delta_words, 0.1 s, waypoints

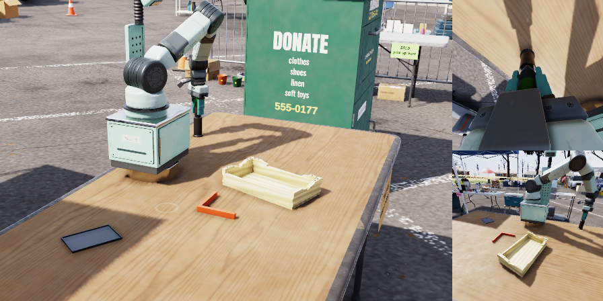R -116 653 2345, -1 100 0, 58 0 -81, 33. Camera 770, 1 34 94, 100 -2 0

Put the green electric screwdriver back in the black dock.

R down 2 tipaway 0 close 33
